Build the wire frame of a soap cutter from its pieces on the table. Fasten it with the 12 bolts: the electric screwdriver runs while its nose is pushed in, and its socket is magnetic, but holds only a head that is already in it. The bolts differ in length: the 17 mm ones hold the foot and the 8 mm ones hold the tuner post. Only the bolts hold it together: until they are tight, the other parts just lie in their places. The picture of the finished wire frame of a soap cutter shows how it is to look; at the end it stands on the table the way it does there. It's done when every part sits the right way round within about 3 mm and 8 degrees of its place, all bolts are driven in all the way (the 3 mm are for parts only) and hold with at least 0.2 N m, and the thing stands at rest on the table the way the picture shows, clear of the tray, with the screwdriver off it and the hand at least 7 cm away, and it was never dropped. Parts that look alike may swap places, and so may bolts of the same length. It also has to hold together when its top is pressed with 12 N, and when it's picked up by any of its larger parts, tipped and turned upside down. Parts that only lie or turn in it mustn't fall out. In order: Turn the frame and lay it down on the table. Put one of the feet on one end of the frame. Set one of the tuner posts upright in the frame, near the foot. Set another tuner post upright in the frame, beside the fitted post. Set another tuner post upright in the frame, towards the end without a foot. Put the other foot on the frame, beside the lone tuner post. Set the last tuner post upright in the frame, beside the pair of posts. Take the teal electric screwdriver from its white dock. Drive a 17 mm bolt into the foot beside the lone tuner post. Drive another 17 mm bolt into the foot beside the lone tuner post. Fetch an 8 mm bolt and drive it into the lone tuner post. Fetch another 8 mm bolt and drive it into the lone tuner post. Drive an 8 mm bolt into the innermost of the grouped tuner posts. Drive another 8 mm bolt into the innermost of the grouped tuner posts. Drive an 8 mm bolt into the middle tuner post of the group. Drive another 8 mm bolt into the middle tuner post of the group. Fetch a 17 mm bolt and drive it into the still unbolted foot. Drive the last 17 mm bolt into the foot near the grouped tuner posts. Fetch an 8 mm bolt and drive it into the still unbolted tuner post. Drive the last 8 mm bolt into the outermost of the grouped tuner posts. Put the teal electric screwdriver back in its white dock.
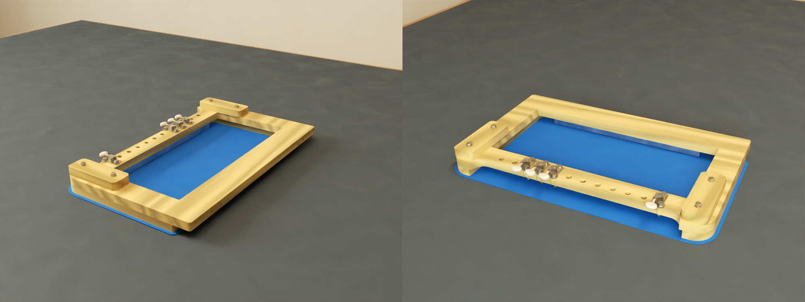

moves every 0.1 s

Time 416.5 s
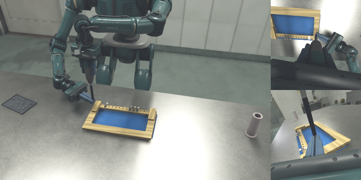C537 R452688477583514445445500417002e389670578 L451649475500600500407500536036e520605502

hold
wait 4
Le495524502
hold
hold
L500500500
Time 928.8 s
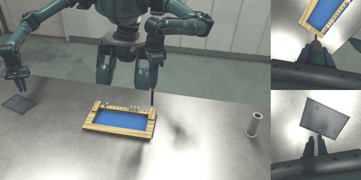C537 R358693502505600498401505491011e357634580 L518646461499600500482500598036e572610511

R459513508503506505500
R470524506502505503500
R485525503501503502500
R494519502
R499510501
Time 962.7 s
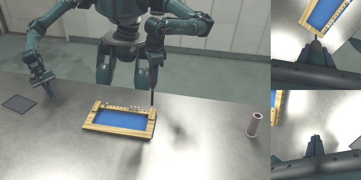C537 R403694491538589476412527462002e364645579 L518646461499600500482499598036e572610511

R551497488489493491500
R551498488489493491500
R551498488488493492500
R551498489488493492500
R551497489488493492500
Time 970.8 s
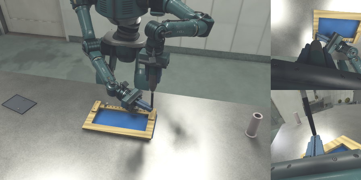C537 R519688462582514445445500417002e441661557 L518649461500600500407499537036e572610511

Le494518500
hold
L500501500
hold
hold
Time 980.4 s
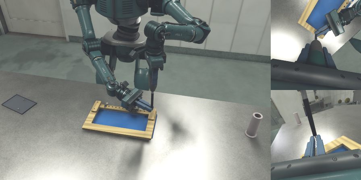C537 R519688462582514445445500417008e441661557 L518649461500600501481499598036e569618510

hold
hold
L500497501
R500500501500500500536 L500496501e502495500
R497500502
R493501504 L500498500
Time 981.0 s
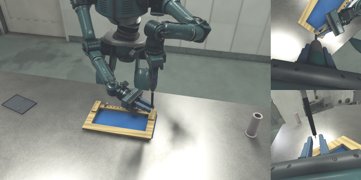C537 R519687463583514445445500417023e441661557 L518649461500600501481499598036e569617510

R488501507
R486499510 L499499500
R487499510 L499504500e503497501
R490500507 L500511500e505495502
R495500504 L501516500
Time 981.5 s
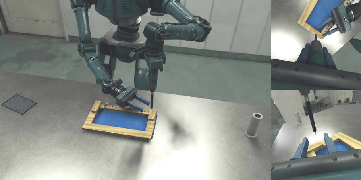C537 R512688467582514445444500417044e433666562 L517651461500600501481499598036e570616511

L500518500
L499514500
L499506500
L500503500
L500502500
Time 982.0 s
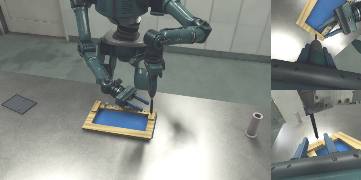C537 R512688467582514445445500417044e433666562 L517658461500600501481499598036e571618511

hold
hold
hold
R500500500
hold
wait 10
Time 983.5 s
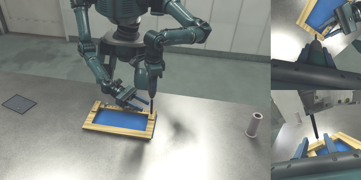C537 R512688467582514445445500417044e433666562 L517658461500600501481499598036e570618511

hold
hold
hold
hold
hold
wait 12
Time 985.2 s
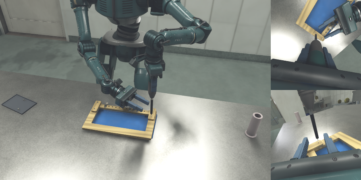C537 R512688467582514445445500417044e433666562 L517658461500600501481499598036e570618511

hold
hold
hold
hold
hold
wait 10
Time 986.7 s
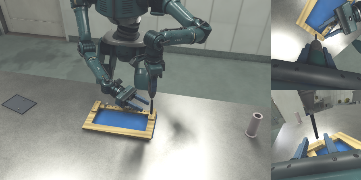C537 R512688467582514445445500417044e433666562 L517658461500600501481499598036e570618511

hold
hold
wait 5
L500499501
L501500501
L501501500
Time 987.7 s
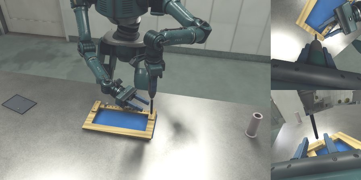C537 R512688467582514445445500417044e433666562 L517658461500600501481499598036e571618512

L501501500
L500501500
L500501500
hold
L500500500
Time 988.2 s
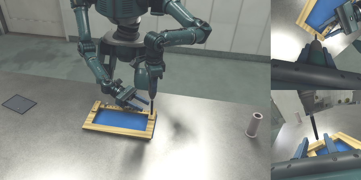C537 R512688467582514445445500417044e433666562 L518659461500600501481499598036e571619512

L500501500
hold
L500500500
L500500501
L500500501
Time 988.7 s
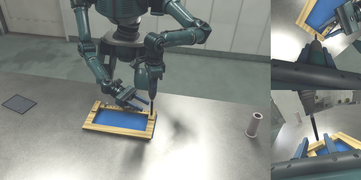C537 R512688467582514445445500417044e433666562 L517660461500600501481499598036e571619512

L500500500
L500500500
hold
hold
hold
hold
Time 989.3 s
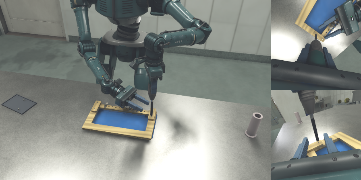C537 R512688467582514445445500417044e433666562 L517661461500600501481499598036e571619512

Le495515502
hold
hold
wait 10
L500499500
L500502500
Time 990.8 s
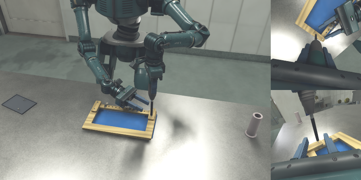C537 R512688467582514445445500417044e433666562 L517661461500600501481499598036e569623512

L500504500
L500506500
L500506500
L500507500
hold
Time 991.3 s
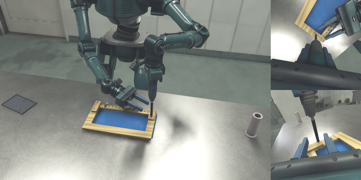C537 R512687467582514445445500417044e433666562 L517663461500600501481499598036e569624513

hold
L500505501
hold
L500506500
hold
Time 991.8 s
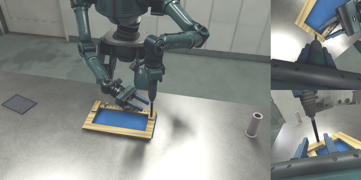C537 R512687467582514445445500417044e433666562 L517663461500600501481499598036e569624513

hold
hold
hold
Le498512503
Le498512503
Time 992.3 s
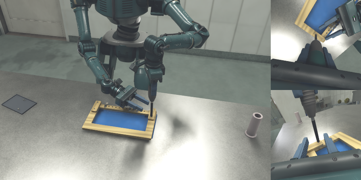C537 R512687467582514445445500417044e433666562 L517663461500600501481499598035e569625513

L500506500
hold
R501501500500500501462
R502501499501500502500
R504502499504500505500 L500506501
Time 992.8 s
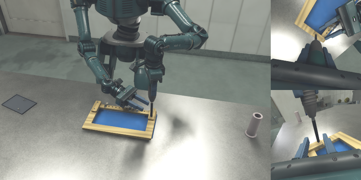C537 R512688467582515445445500417035e433666562 L517663461500600501481499598036e568626513

R507503500506500509500
R510504500508500512500
R511505500509499513500e492486480
R511505501510500513500 L501506500
R510505501510500513500
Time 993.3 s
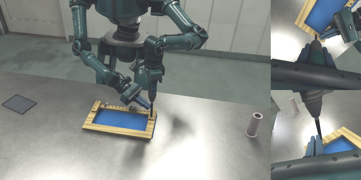C537 R517689467578537449445499416002e428660553 L517664461500600501481499598036e569626513

R509506500509500513500
R508510500508501512500
R506513500506501509500 L500506500
R503515500
R501513499
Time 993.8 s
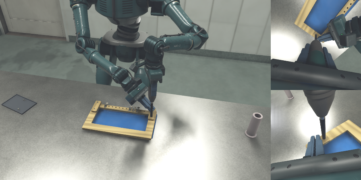C537 R521695468568558455445499417002e435655549 L517664461500600501481499598036e569626513

R500509499
R500505500501500500500
R500503500 L500506500
hold
hold
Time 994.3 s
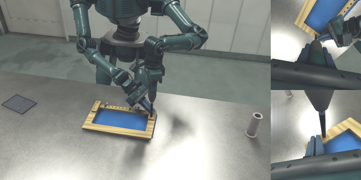C537 R521697468568558455445500417002e436655549 L517664461500600501481499598036e568626513

hold
L500506500
L501506500
hold
hold
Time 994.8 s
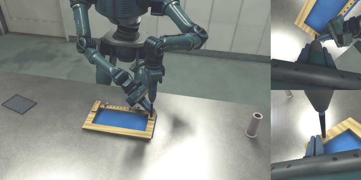C537 R521697468568558455445500417002e436655549 L517664461500600501481499598036e569626513

L500506500
hold
L500506500
hold
hold
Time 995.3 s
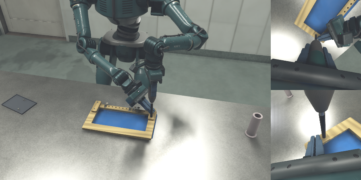C537 R521697468568558455445500417002e436655549 L517664461500600501481499598036e569627513

L500507500
hold
L500506500500501500500
hold
L500507500
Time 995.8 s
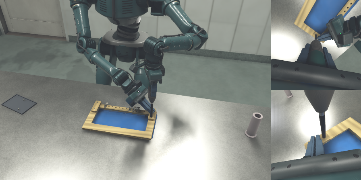C537 R521697468568558455445500417002e436655549 L517665461500600501482499598036e569627513

hold
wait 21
L501505500
L501502500
L501498500
L500494500
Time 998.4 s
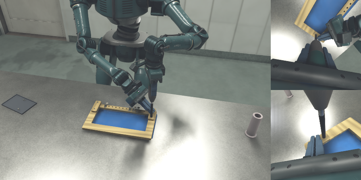C537 R521697468568558455445500417002e436655549 L517664461500600501482499598036e569626513

R499499500 L500490500e503491498
R496493502 L500481500e504483497
R492486503501501500509 L500473500e504478496
R486480504505504498500 L500467500e504473495
R477482504511508497500 L500467500e503473496
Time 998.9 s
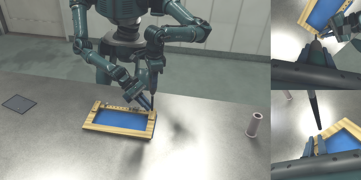C537 R518692469567559455442503418012e430657549 L518653461500600501482499598035e570617511

R469489504517512495500 L500474500
R463498504521516493500 L500485501e501488499
R457503503524520492500 L500493500
R455502503525522493500
R452502504525523493500
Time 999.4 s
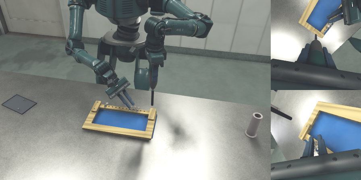C537 R494690470560570461422542454011e419660553 L518646461500600501482499598036e571611510

R453501504525524493500
R453502504525525493500
R453501504524526494500
R452501503523526495500
R452501503522527495500e489501505
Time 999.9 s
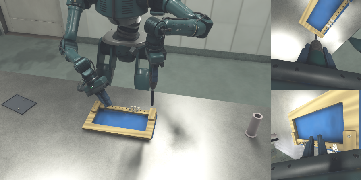C537 R468690471551579468421558517011e410662557 L518646461500600501482499598036e571611510

R452502503521528496500
R452502504521529496500
R453501504520528496500
R452501504520529497500
R452501504519530498500
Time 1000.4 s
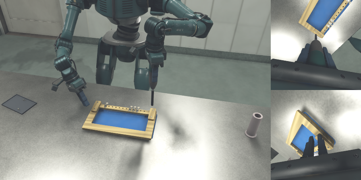C537 R441691472541588475451545574011e403662559 L518646461500600501482499598036e571611510

R451501504518531499500e492497500
R452501505517531499500
R452501505516531499500
R452501505515532500500e483491499
R452501504514532501500e477488498
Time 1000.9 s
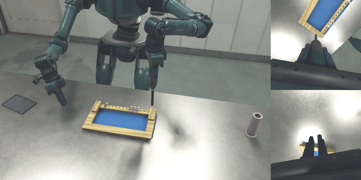C537 R413692475529594481505518598011e397659559 L518646461500600501482499598036e571611510

R452501504513532501500e476486498
R453501504513533501500e479486498
R453500505512533502500e481485498
R452500505511533503500
R452501504510534503500e484484497
